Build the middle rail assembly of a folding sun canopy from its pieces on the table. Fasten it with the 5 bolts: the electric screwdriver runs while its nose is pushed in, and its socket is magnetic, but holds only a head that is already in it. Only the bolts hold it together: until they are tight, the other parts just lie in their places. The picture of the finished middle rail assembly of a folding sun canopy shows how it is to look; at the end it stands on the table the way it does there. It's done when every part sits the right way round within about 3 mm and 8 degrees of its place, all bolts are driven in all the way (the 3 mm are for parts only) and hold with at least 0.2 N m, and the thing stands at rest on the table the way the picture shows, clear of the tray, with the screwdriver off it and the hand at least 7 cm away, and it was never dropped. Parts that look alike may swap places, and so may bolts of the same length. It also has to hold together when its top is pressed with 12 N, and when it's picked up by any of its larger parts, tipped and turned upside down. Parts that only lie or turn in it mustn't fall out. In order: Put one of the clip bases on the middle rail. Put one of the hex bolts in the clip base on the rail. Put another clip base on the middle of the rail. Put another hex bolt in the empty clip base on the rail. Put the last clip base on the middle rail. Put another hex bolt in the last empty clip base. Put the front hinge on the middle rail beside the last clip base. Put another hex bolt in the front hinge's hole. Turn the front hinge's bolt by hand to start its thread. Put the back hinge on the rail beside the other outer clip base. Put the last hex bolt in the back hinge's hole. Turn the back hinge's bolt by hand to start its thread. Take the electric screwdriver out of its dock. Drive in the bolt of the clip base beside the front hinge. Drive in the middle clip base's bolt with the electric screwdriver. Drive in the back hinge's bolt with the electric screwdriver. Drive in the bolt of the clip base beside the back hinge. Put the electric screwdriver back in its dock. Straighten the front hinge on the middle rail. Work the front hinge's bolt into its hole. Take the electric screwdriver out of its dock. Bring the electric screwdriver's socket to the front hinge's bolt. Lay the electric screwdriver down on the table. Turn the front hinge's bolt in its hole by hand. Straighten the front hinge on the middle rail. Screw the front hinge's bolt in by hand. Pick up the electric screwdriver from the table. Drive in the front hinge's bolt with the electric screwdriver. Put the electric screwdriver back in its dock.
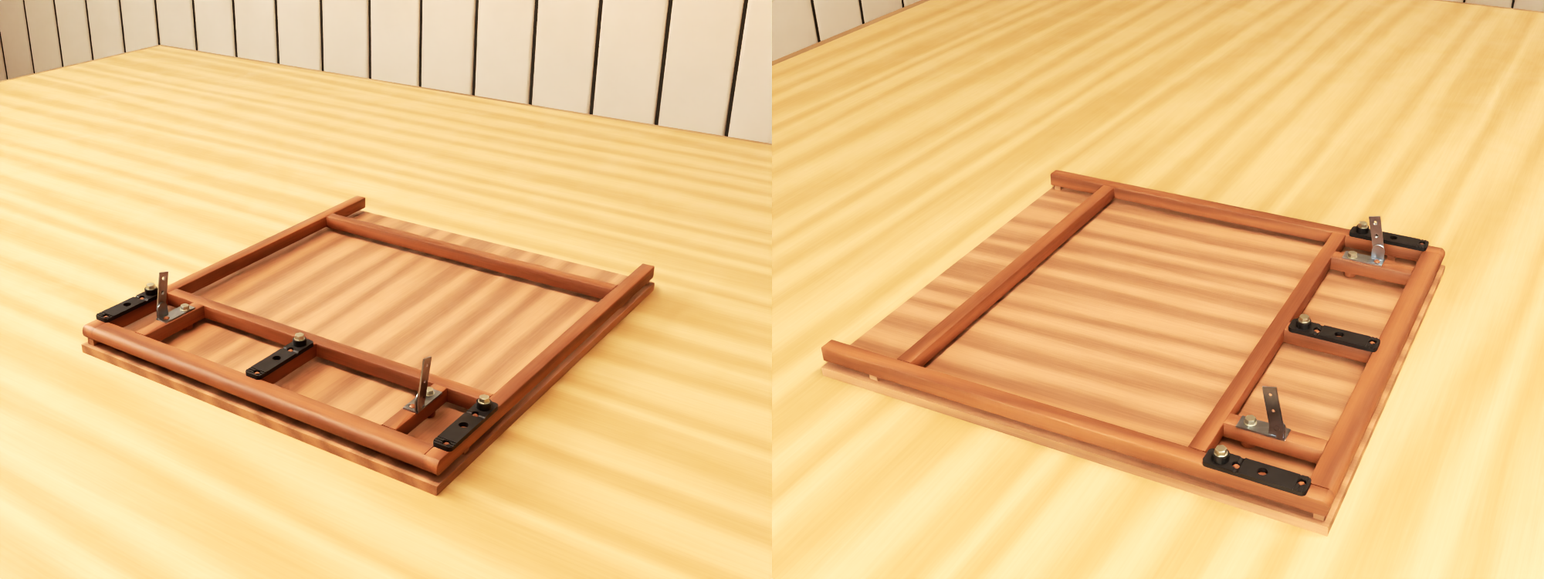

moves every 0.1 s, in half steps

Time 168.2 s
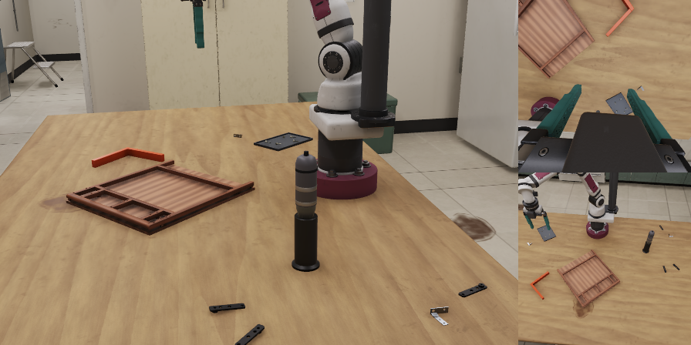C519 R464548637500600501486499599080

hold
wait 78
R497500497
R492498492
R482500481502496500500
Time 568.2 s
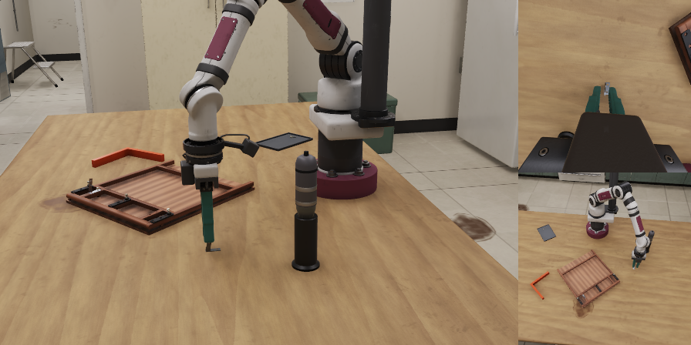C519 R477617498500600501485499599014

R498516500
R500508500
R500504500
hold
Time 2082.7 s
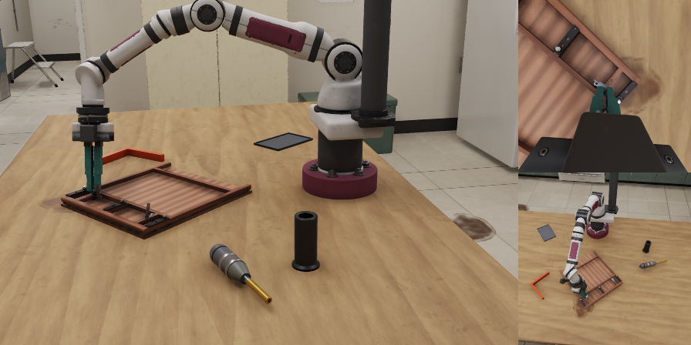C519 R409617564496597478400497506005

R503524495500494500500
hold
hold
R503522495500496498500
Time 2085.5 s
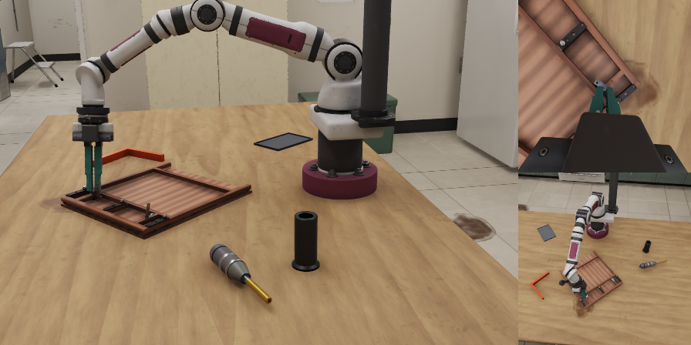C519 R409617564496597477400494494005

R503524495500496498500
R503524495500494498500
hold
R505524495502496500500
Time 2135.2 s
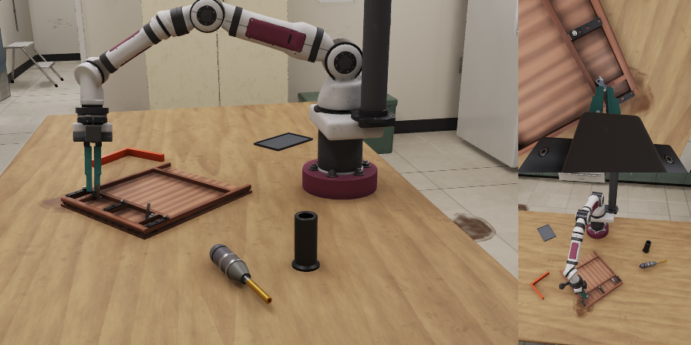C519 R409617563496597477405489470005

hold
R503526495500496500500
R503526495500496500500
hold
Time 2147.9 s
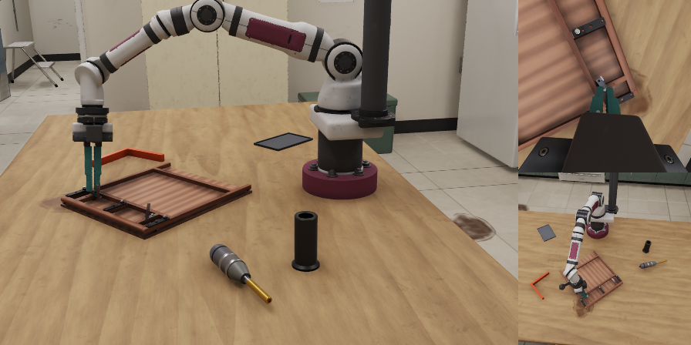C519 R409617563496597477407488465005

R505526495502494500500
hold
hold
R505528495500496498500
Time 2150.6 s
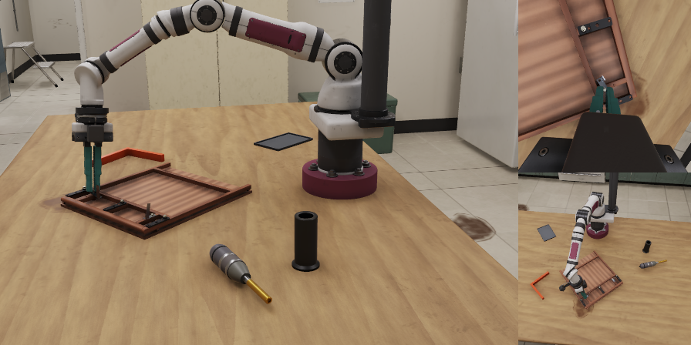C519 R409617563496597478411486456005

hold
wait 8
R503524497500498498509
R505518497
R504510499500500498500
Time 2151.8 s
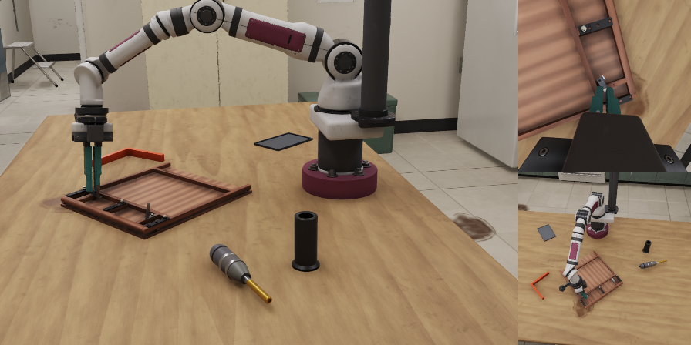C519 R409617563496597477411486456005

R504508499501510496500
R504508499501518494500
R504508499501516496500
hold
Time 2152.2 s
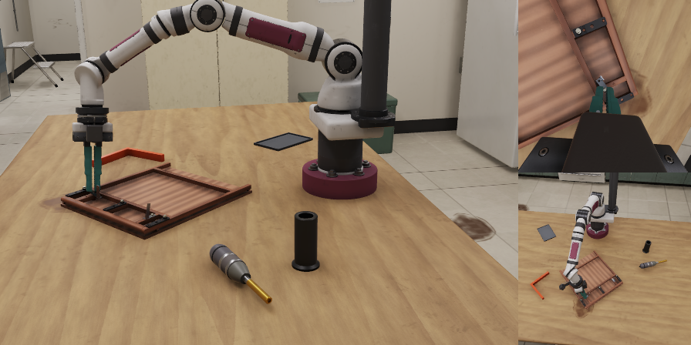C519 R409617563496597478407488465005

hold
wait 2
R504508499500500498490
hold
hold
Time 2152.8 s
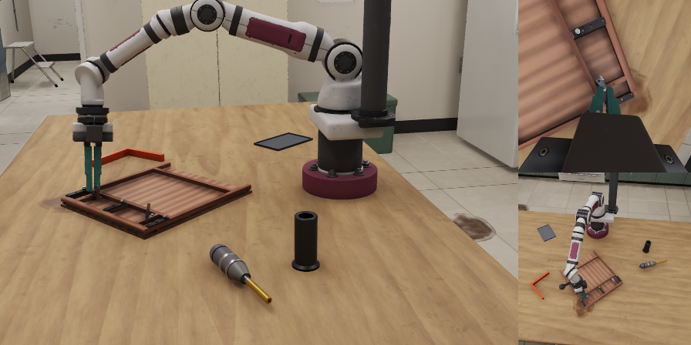C519 R409617563496597478407488465005

hold
R504510499
R505512497
R503516497
R503520495
R503524495
R503526495
R503528495
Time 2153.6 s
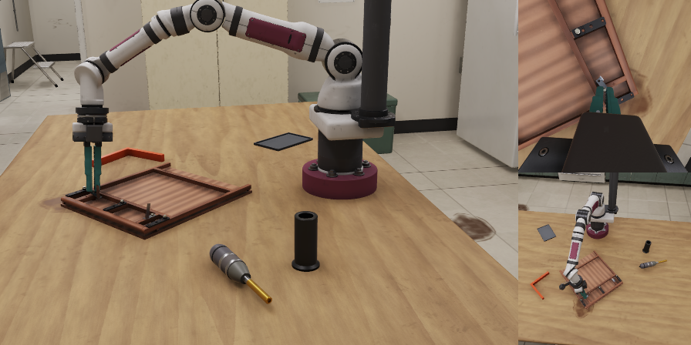C519 R409617563496597478407488465005

hold
hold
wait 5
R503528495500498498500
hold
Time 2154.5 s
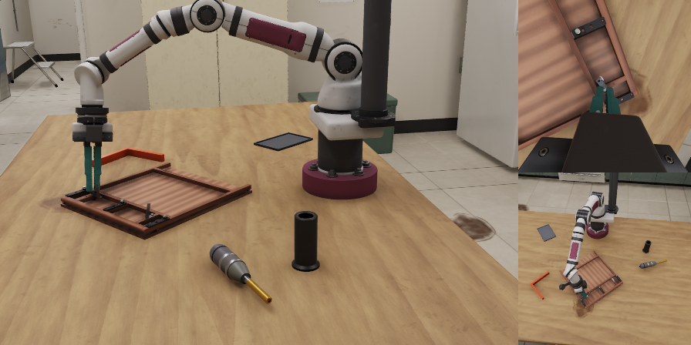C519 R409617563496597478407488465005

R505528495500498500500
R506528493500496500500
hold
hold
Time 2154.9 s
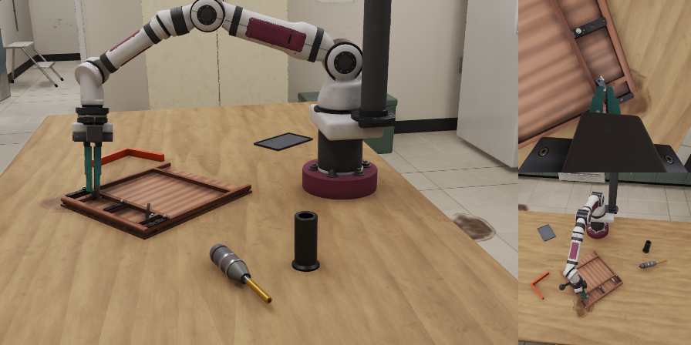C519 R409617563496597477408488463005

R505528495500496498500
hold
R503528495500496500500
hold
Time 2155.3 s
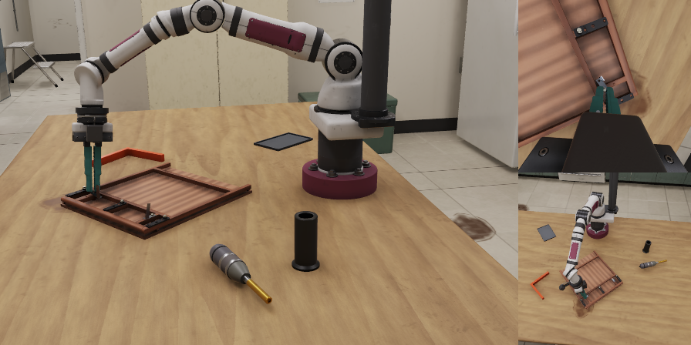C519 R409617563496597477408487462005

hold
R503528495502496498500
hold
R503528495500496500500
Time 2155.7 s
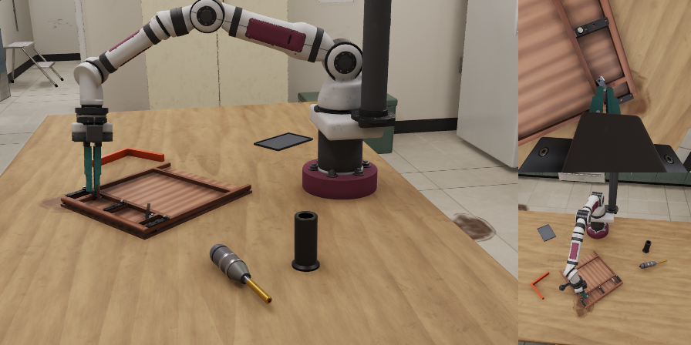C519 R409617563496597478409488461005

R505528495500496500500
hold
R505528495502496500500
hold
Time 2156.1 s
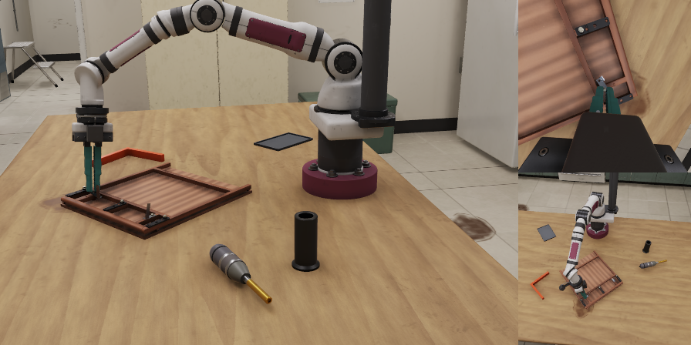C519 R409617563496597477410486460005

R503528495500496498500
R505528495500496498500
hold
R503526495
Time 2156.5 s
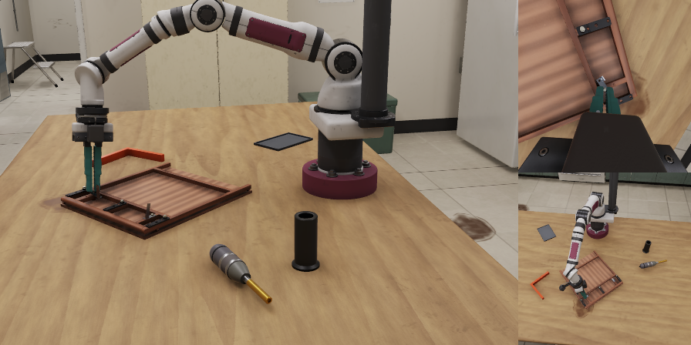C519 R409617563496597477410486458005

R503528495500496498500
hold
hold
R503528495500498500500
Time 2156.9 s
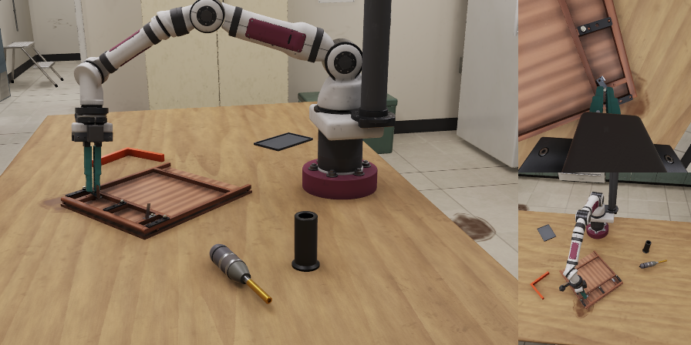C519 R409617563496597477411486456005

R503528495502496500500
hold
hold
R503528495500498500500
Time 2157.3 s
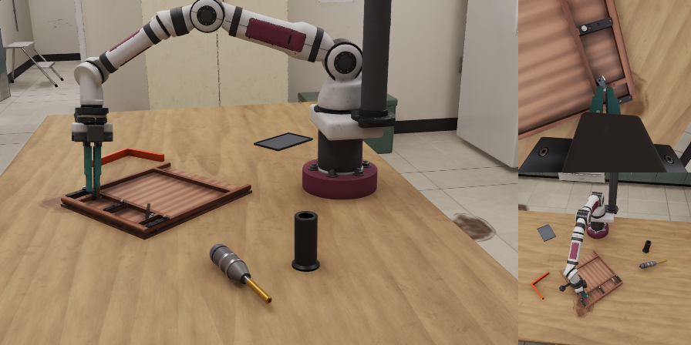C519 R409617563496597478412486455005

R503528495500496500500
hold
R505528495
R505528495502496500500
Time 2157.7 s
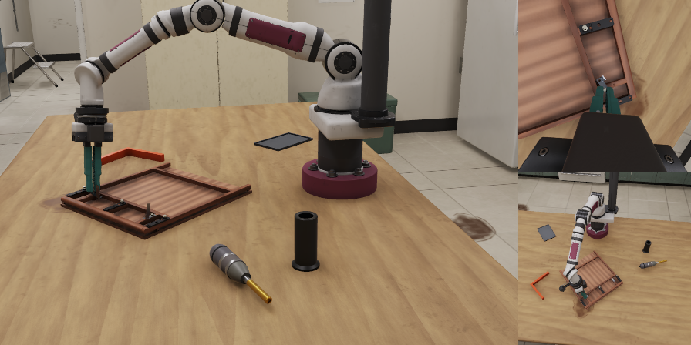C519 R409617563496597477412485454005

hold
hold
R505528495500496498500
hold
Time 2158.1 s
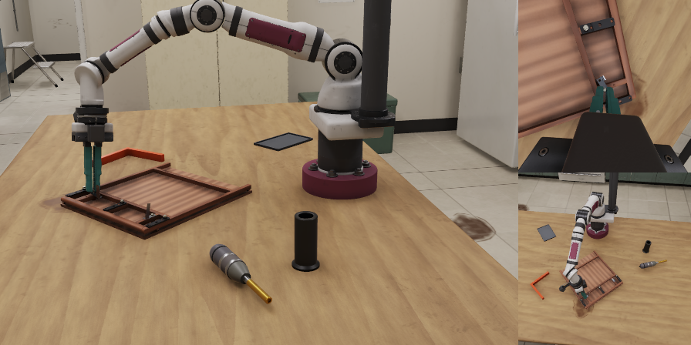C519 R409617563496597477413485453005

R505526495502496500500
R505526495502496500500
R505526495502494498500
hold
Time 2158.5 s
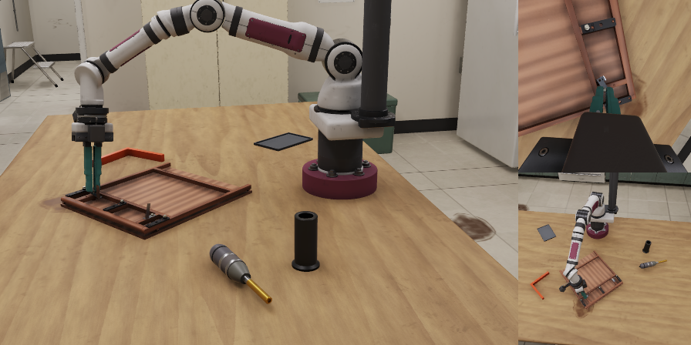C519 R409617563496597477414485451005

hold
R505526495500496500500
hold
R505528495502496500500
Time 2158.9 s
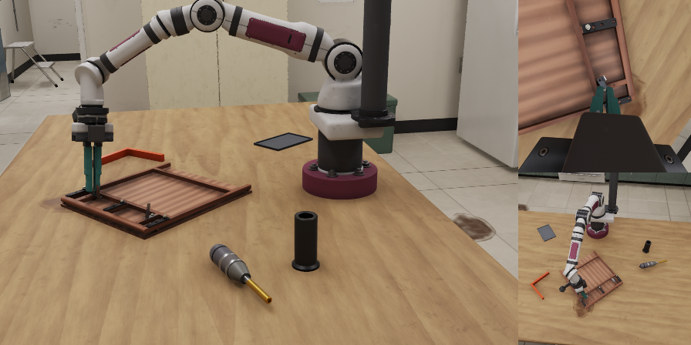C519 R409617563496597477415484450005

R505528495502496498500
R505528495502496498500
hold
R505526495502496500500
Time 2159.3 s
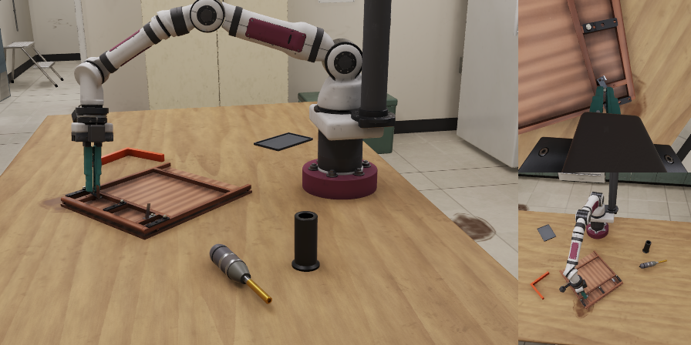C519 R409617563496597477415484449005

R505526495502494500500
hold
R505528495500496498500
R505528495500496498500
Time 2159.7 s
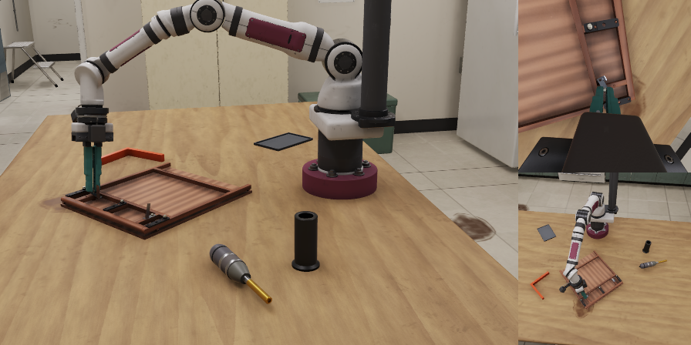C519 R409617563496597477416484448005

hold
R503528495502496500500
R505528495502494500500
hold
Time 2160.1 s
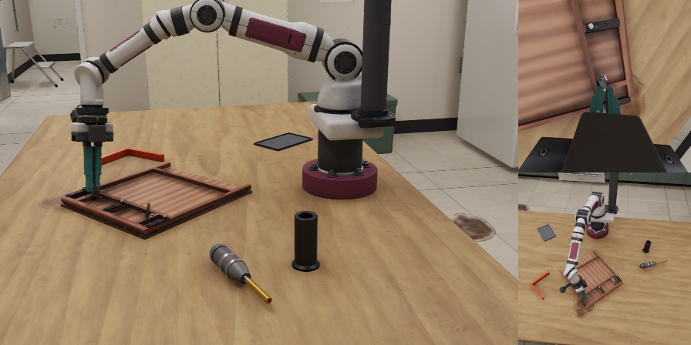C519 R409617563496597477417484446005

hold
R505528495502496498500
hold
R503528495502494500500
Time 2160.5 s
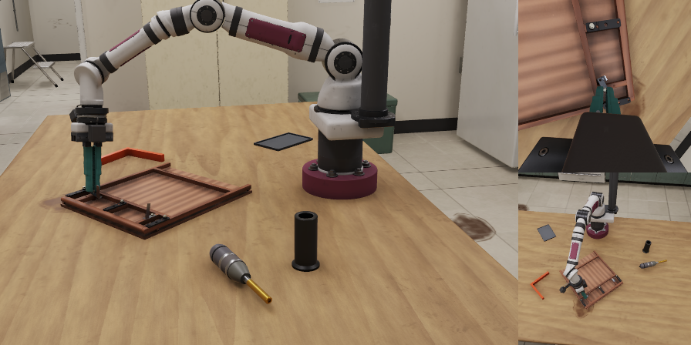C519 R409617563496597478418484445005

hold
hold
R503528495500496500500
hold
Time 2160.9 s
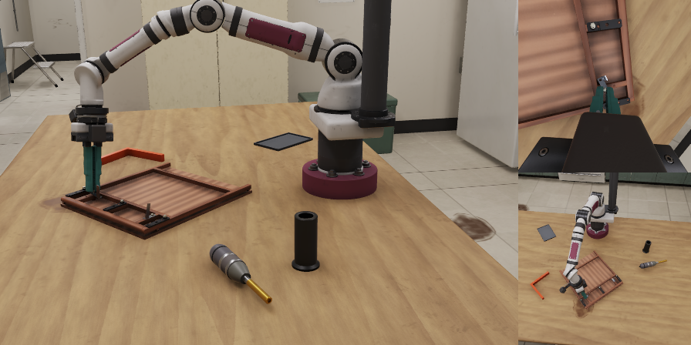C519 R409617563496597477419483444005

R505528495502496500500
R506528493502496500500
R505528495502494498500
hold
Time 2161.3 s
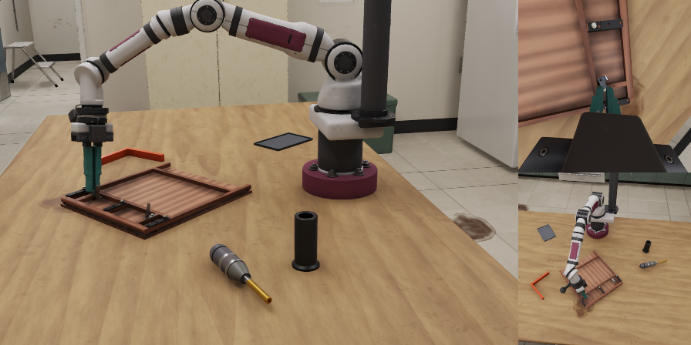C519 R409617563496597478420483442005

R505528495500496500500
R505528495500496500500
hold
R505528495502496498500
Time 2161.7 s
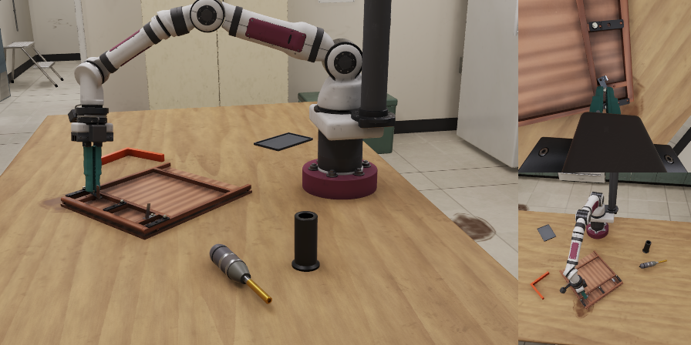C519 R409617563496597477421483442005

R505528495502494498500
hold
R505528495500496500500
R505528495500496500500
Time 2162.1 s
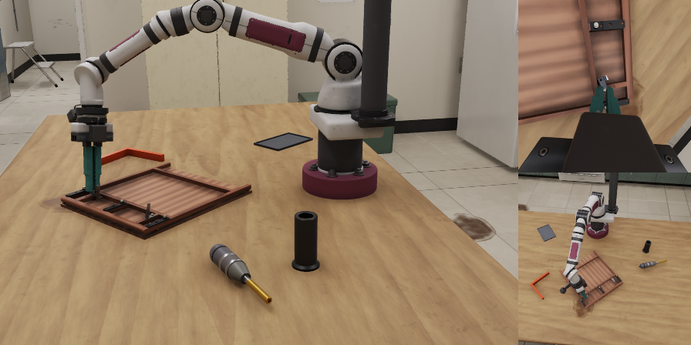C519 R409617563496597477422482440005

hold
R505528495502496498500
hold
hold
hold
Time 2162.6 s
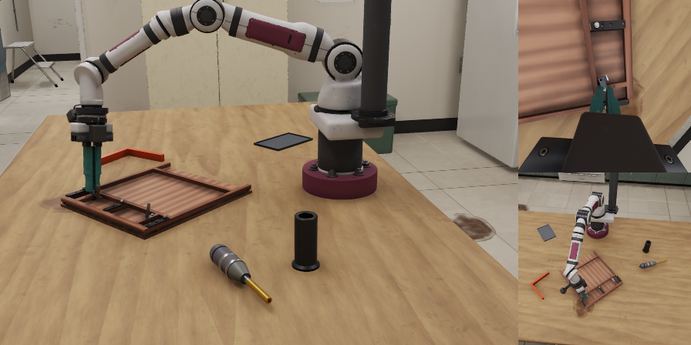C519 R409617563496597478423483439005

hold
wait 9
R505528495500498500509
R505520497
R506512499
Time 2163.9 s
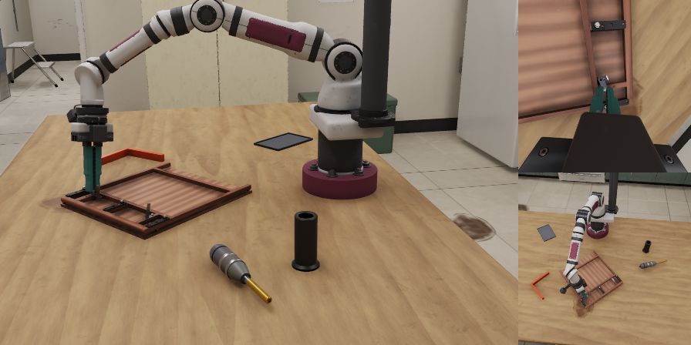C519 R409617563495597477423482439005

R506508499501508496500
R506508499502520492500
R506508499500520492500
hold
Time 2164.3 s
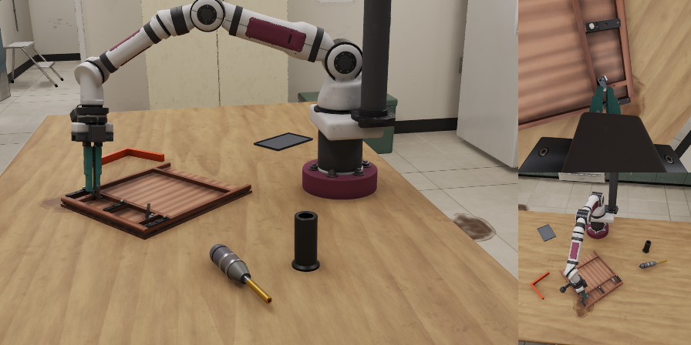C519 R409617563496597478417484447005

hold
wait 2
R506508499500500498490
hold
hold
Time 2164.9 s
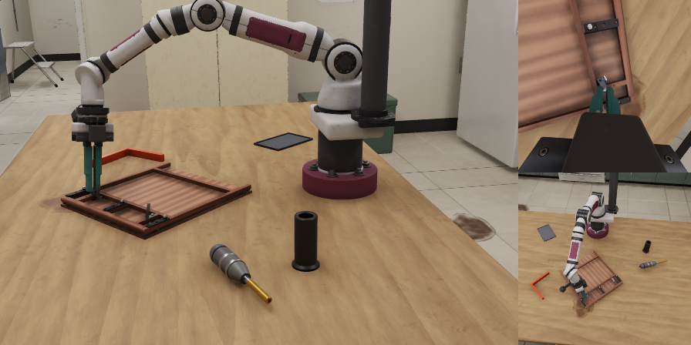C519 R409617563495597477416484448005

hold
hold
R506512499
R507516497
R507518497
R507522497
R507526497
R505528497
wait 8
R505528497502498498500
hold
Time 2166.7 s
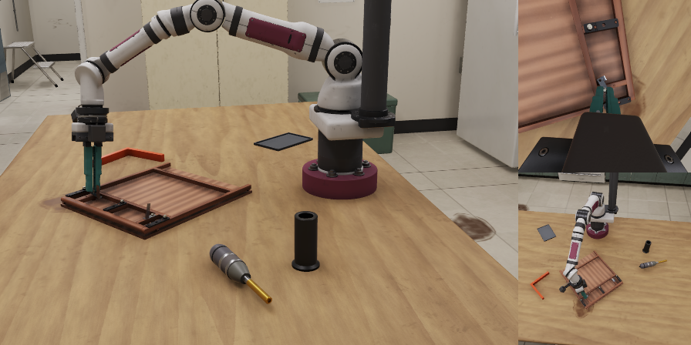C519 R409617563496597477416484448005

R505528495502496498500
hold
hold
R507528495500496500500
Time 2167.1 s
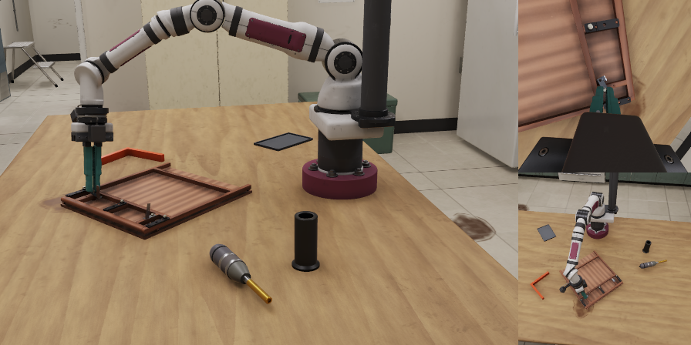C519 R409617563496597477417484447005

hold
R505528495502496498500
hold
R505528495502496498500
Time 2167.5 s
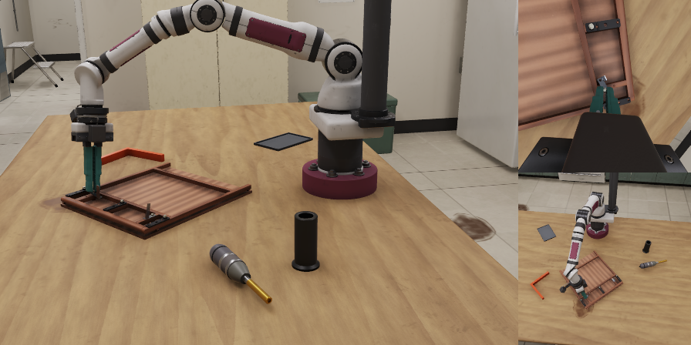C519 R409617563496597478418484446005

hold
R505528495500496498500
R505528495500496498500
hold
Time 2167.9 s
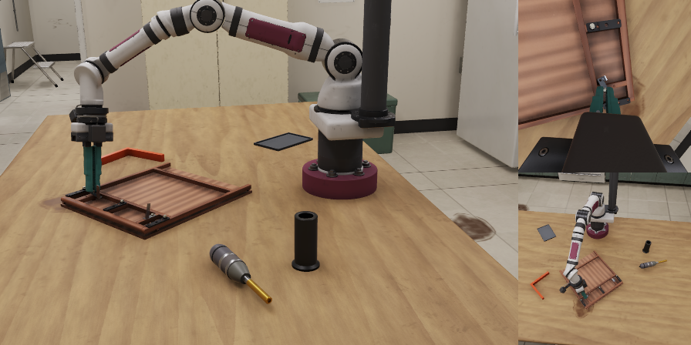C519 R409617563496597477418484445005

R505528495502496500500
hold
R505528495500496500500
R505528495500496498500
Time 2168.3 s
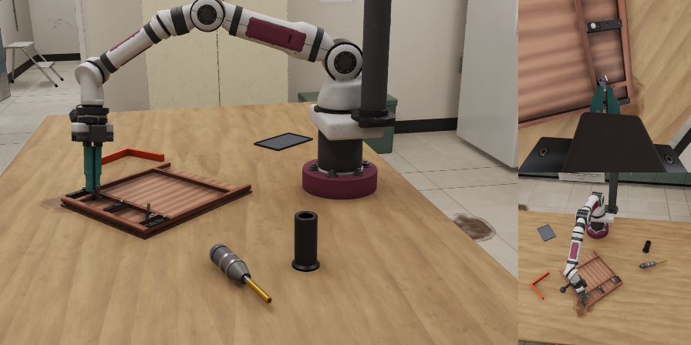C519 R409617563495597477419483444005

R505528495502496498500
R505528495502496498500
R505528495500496500500
R505528495500494500500
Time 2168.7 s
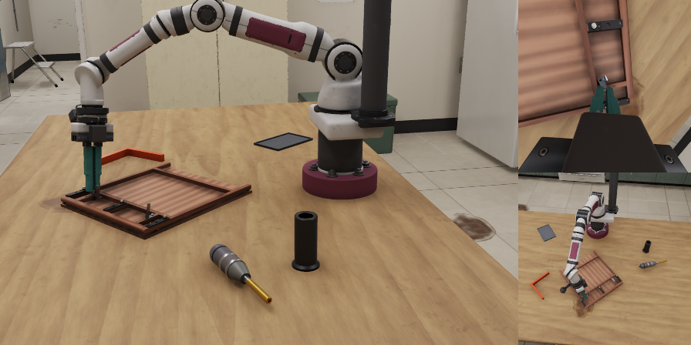C519 R409617563495597477420483442005

hold
hold
R505528495502496498500
hold
